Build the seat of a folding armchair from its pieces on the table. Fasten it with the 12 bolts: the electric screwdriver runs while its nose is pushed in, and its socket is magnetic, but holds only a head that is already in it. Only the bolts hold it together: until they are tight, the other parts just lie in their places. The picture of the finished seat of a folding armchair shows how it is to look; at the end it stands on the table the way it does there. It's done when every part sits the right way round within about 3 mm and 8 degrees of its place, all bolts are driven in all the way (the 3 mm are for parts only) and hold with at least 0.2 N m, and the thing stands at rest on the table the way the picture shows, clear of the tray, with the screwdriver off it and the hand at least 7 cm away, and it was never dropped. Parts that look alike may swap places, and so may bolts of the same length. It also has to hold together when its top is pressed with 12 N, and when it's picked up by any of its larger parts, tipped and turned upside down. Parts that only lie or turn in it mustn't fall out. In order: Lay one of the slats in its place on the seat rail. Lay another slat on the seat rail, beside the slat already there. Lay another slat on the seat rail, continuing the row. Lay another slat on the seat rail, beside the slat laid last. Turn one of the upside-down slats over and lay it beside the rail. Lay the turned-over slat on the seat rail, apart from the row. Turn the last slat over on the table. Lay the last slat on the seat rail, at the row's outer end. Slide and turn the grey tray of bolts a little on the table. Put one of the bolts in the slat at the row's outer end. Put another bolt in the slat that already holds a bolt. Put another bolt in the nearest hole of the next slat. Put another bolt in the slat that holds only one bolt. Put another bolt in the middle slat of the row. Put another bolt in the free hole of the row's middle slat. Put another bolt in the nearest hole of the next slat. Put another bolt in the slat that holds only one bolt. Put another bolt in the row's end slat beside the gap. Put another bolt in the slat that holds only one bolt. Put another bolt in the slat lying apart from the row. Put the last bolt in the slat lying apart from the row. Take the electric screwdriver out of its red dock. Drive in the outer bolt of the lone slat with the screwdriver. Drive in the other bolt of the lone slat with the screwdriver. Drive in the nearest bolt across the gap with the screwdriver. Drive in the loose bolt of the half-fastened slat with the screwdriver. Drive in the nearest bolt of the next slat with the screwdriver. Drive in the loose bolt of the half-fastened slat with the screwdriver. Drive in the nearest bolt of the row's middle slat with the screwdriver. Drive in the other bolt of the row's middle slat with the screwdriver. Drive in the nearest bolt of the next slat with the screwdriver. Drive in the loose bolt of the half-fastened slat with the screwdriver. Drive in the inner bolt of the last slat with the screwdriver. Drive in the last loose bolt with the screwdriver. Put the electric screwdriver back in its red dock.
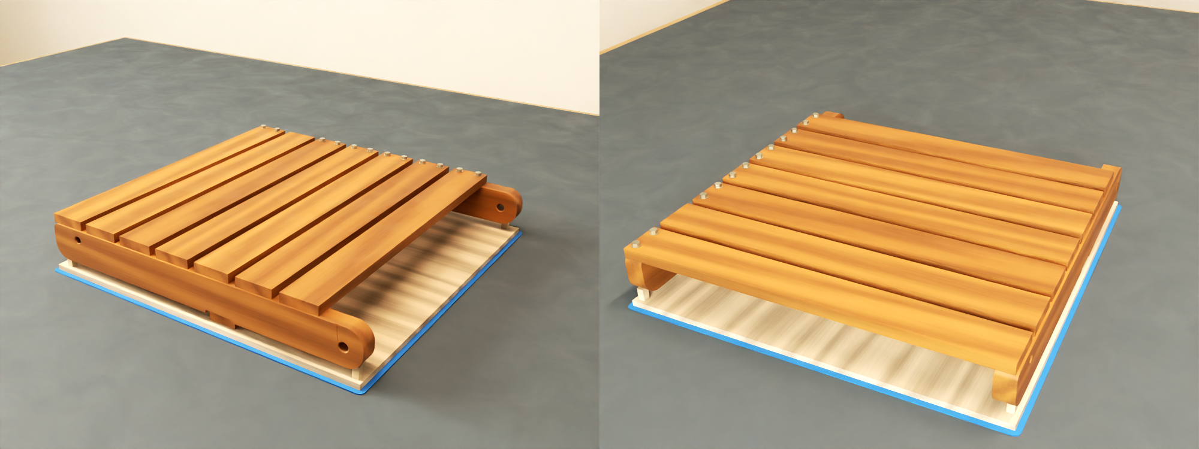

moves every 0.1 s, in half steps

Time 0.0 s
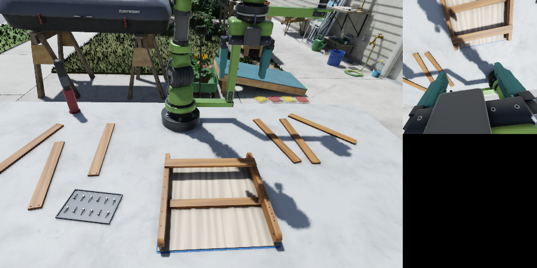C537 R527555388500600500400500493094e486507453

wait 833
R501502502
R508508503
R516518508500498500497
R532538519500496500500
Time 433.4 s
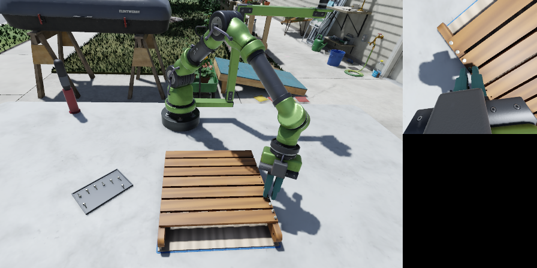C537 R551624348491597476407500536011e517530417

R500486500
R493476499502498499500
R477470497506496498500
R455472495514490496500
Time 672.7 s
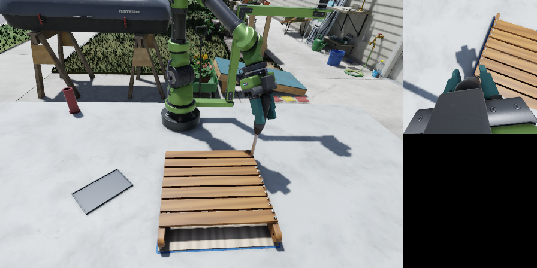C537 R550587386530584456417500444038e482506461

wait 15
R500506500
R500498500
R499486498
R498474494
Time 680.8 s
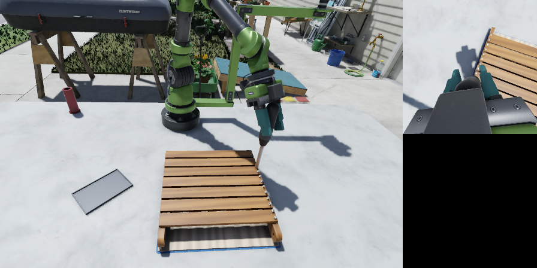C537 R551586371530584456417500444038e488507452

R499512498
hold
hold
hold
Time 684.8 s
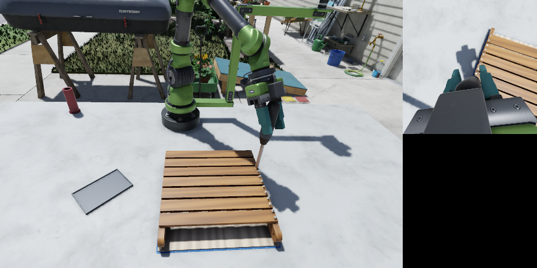C537 R551584370530585456417500444038e488507452

R501490476
R501504478
hold
hold
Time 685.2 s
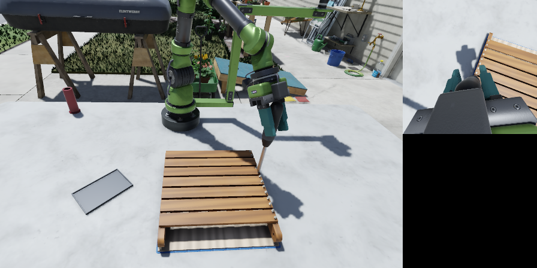C537 R552583366530585456417500444038e490508449

hold
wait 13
R499500498
hold
R499504498
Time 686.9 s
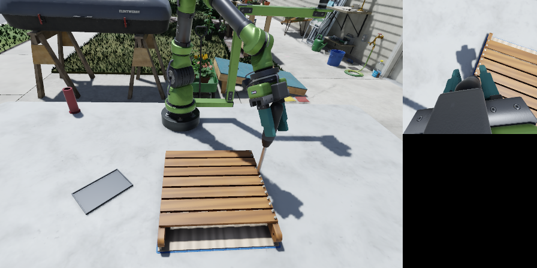C537 R551583366530585456417500444038e490508449

R500510500
R500516500
R500518500
R500518500
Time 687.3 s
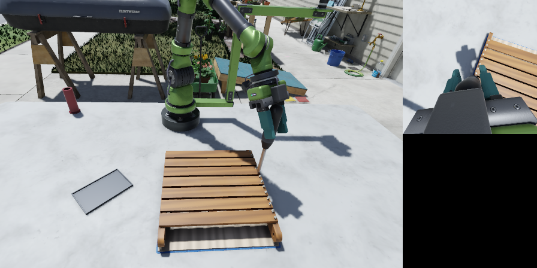C537 R551585366530585456417500444038e490508449

hold
hold
R503516501
R502516499
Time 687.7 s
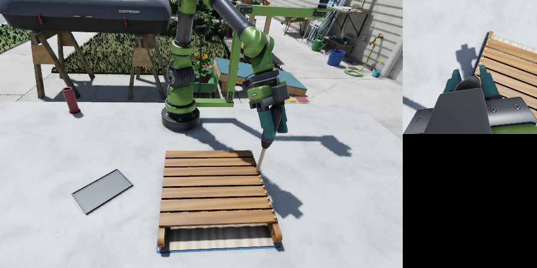C537 R552585366530585456417500444038e490508449

hold
hold
hold
hold
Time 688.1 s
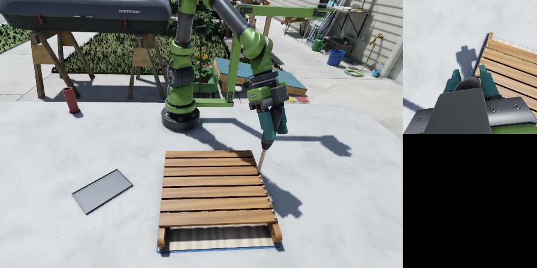C537 R552585366530584455417500444038e490508449

hold
R498512501
hold
hold
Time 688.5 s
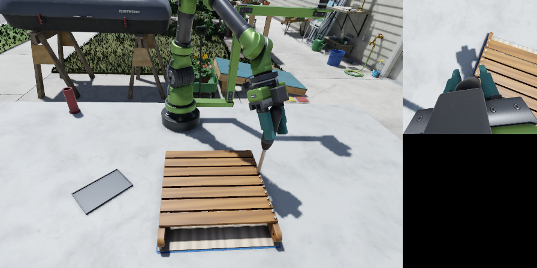C537 R552585366530584455417500444038e490508449

R499512503
hold
R499514503
hold
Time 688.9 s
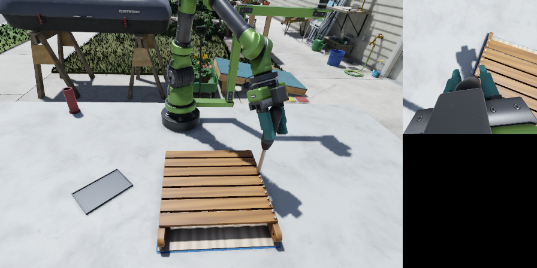C537 R552586366530584455417500444038e490508449

R498514501
hold
hold
hold
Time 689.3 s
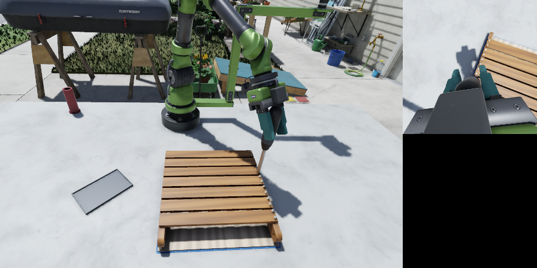C537 R552586366530584455417500444038e490508449

hold
hold
hold
hold
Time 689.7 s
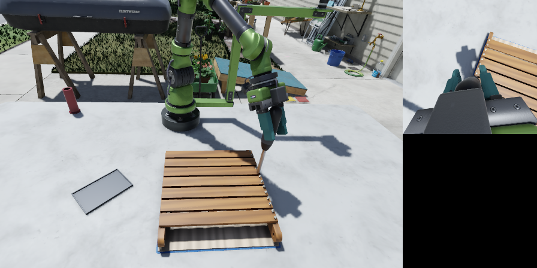C537 R552586366530584455417500444038e490508449

hold
R497512503
hold
R499512503
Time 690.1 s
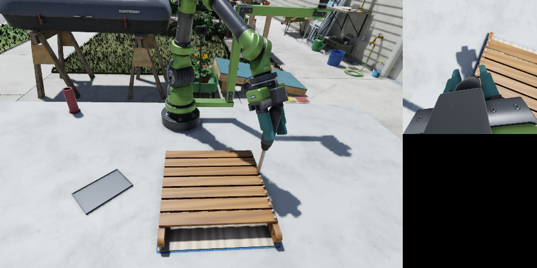C537 R552586366531584455417500444038e490508449

hold
R498514501
hold
hold
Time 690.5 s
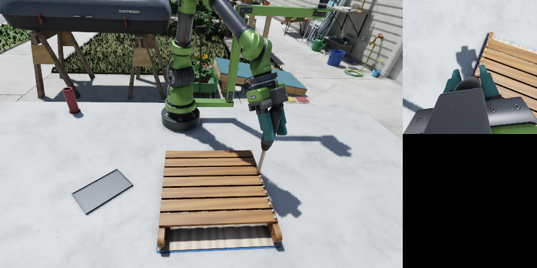C537 R552586366530584455417500444038e490508449

hold
hold
hold
hold
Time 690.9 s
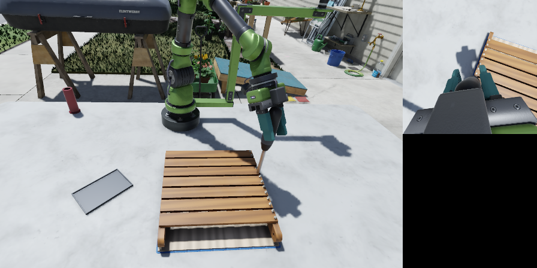C537 R552586366530584455417500444038e490508448

R498514501
hold
hold
hold
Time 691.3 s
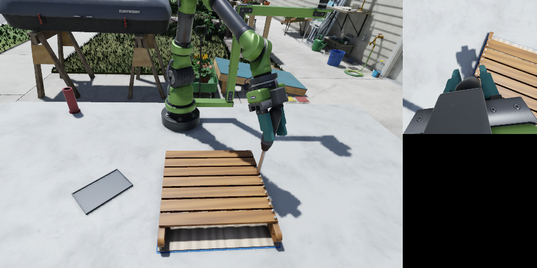C537 R552586366530584455417500444038e490508448

hold
hold
R499514503
hold
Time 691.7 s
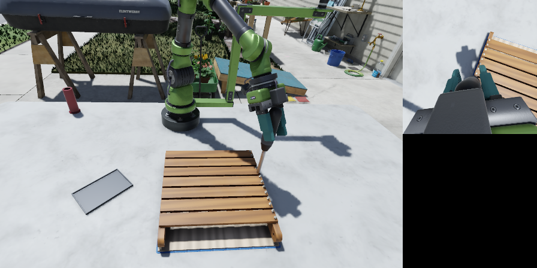C537 R552587366530584455417500444038e490508448

hold
hold
hold
hold
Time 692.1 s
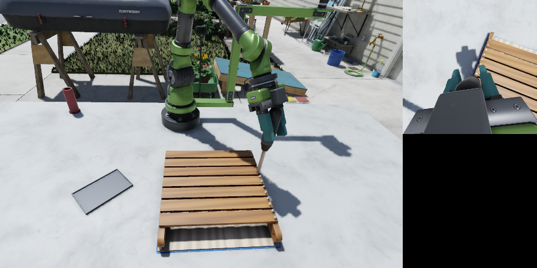C537 R552587366531584455418500443038e490508448

hold
hold
R498510501
R498502501
R499492503
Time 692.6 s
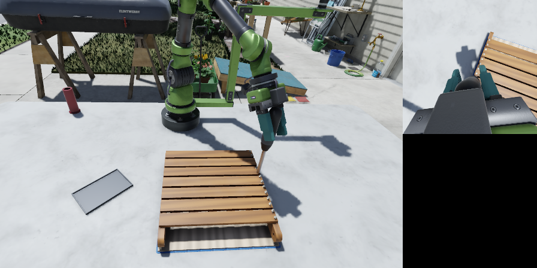C537 R552586366530584455417500444038e490508448

R498484510
R499480518
R499486524
R501500523
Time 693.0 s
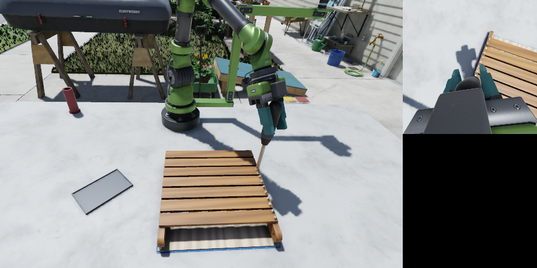C537 R551583369530585456417500444038e489507451

R500504515
hold
hold
hold
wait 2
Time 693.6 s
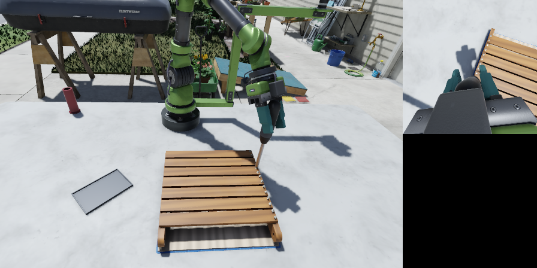C537 R551584371530585456417500444038e488507452

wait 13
R500500500
R500504500
R498512501
R498516501
R498516501
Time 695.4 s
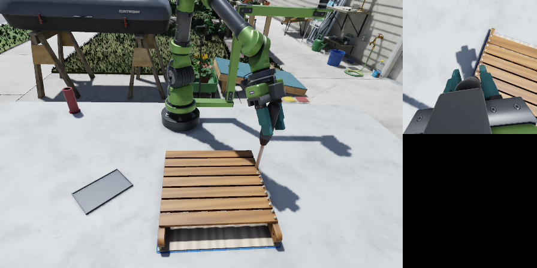C537 R551586371530584455417500444038e488507452

R498516501
R498514501
hold
R499510498
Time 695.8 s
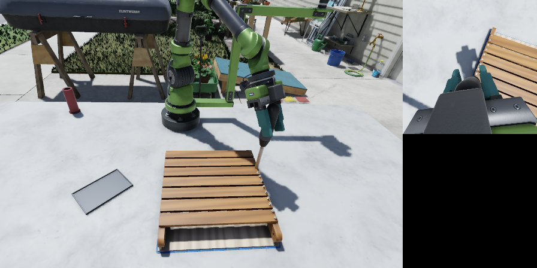C537 R551587371531584456418500443038e488507451

hold
hold
hold
hold
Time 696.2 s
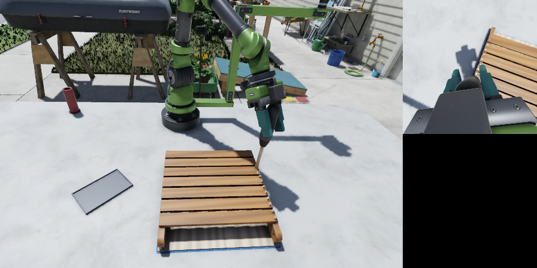C537 R552587371530585456417500444038e489507451

hold
hold
hold
hold
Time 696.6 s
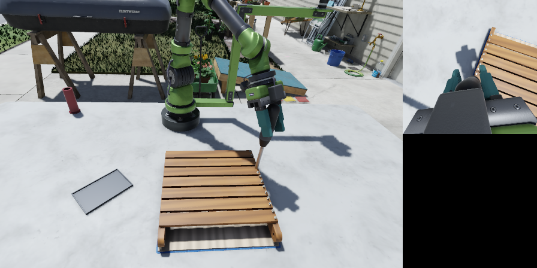C537 R552587371530585456417500444038e489507451

hold
hold
hold
hold
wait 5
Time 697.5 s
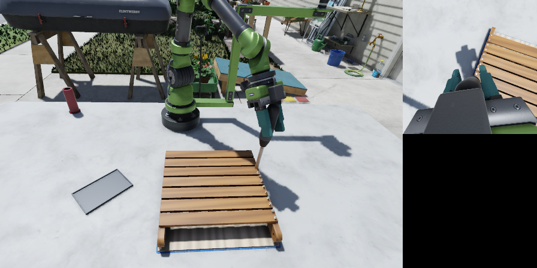C537 R552587371530585456417500444038e489507451

R498500501
R500490500
R500478494
R500470485
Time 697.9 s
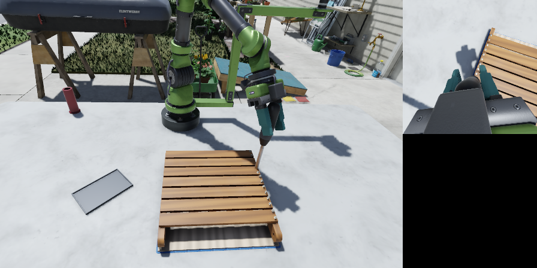C537 R552585370530585456417500444038e488507451

R501472467
R504490457
R503502462
R502508473
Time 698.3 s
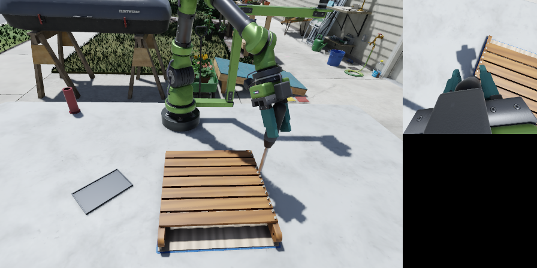C537 R552582363530585456417500444038e491508447

R501506487
hold
hold
hold
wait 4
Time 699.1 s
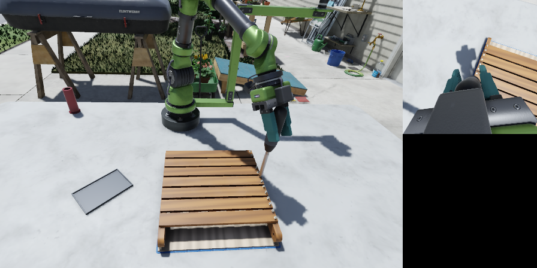C537 R552583361530585456417500444038e492508446

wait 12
R499500498
hold
R497498499
R498500501
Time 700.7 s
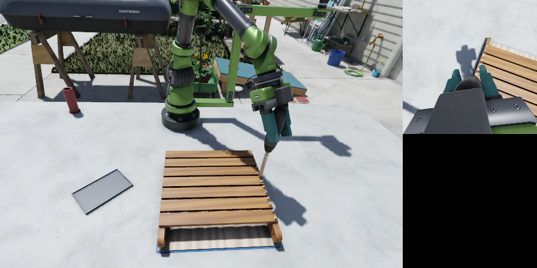C537 R552583361530584456417500444038e492509446

R498508501
R500514500
R498518501
R498518501
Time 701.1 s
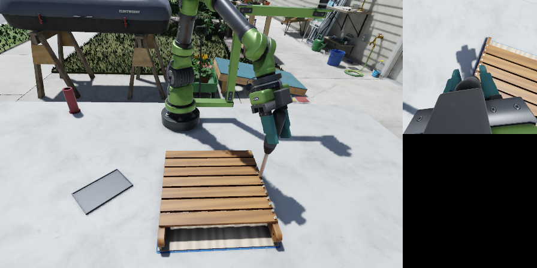C537 R552585361530584456417500444038e492509445

R500514500
hold
hold
R498512501
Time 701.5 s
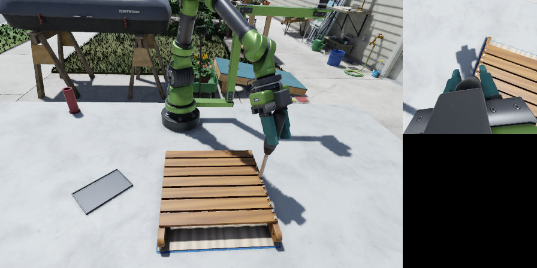C537 R552585361530584456417500444038e492509445

hold
hold
hold
hold
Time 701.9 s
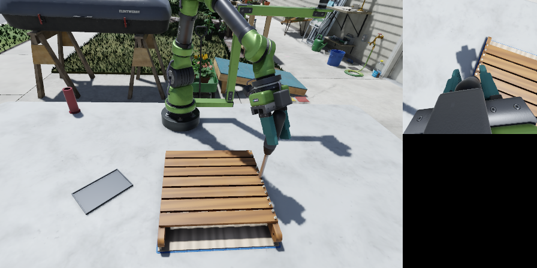C537 R552585361530584456417500444038e492509445

R500512500
hold
hold
R497512499
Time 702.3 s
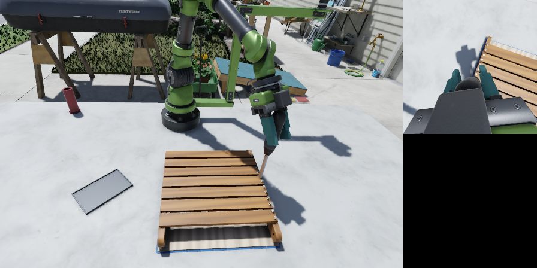C537 R552586361530584456417500444038e492509445

hold
hold
hold
R498510501
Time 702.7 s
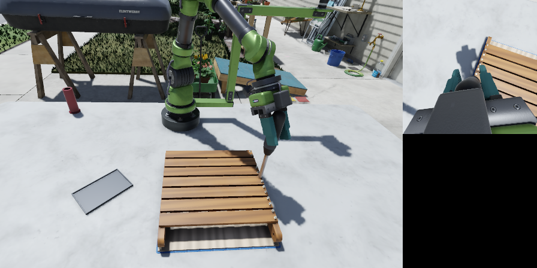C537 R552586361530585456417500444038e492509445

hold
R498512501
hold
hold
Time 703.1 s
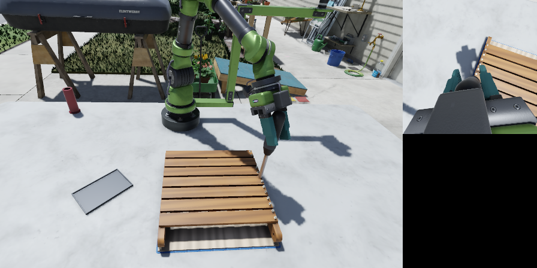C537 R552586361530584456417500444038e492509445

hold
R498512501
hold
hold
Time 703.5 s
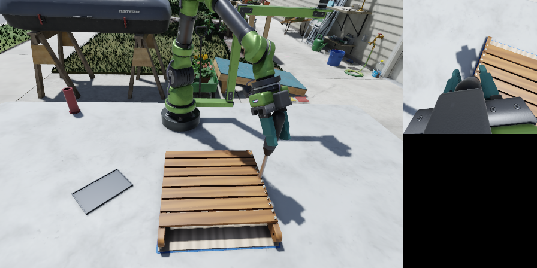C537 R552586361530584456417500444038e492509445

hold
hold
hold
hold
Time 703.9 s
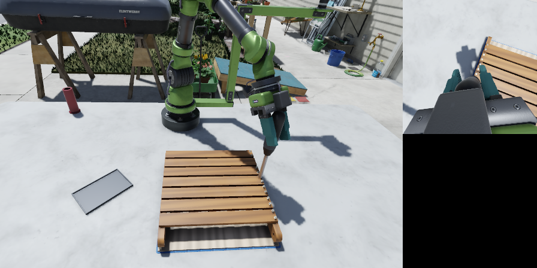C537 R552586361530584456417500444038e492509445

hold
R498512501
hold
hold
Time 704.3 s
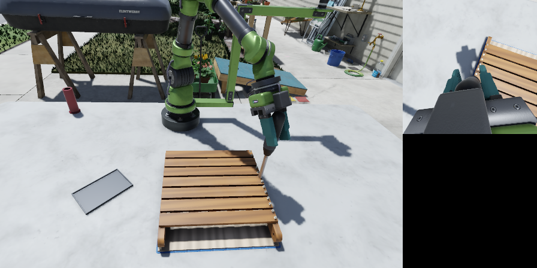C537 R552586361530584456417500444038e492509445

hold
hold
R500512500e511502500
hold
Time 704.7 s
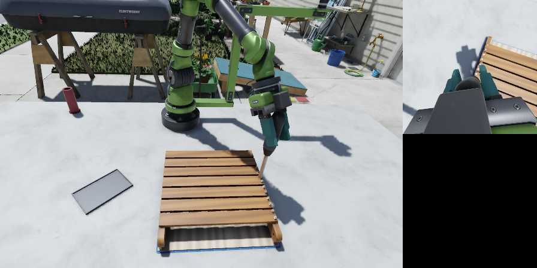C537 R552586361530585456417500444038e493509445

hold
R498512501
hold
hold
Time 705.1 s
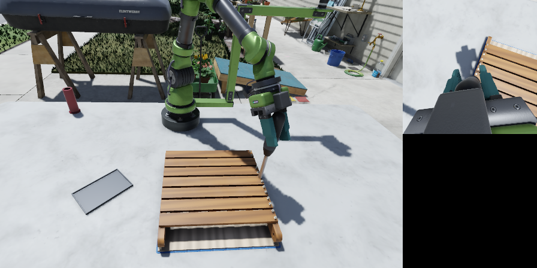C537 R552587361530584456417500444038e493509445

hold
hold
hold
hold
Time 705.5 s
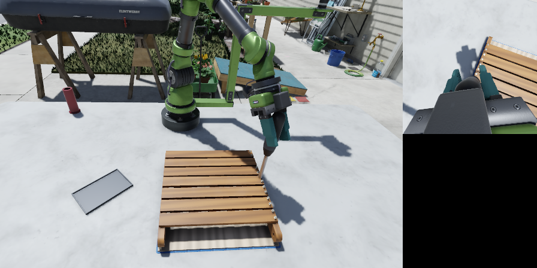C537 R552587361530584456418500443038e493509445

hold
hold
hold
hold
hold
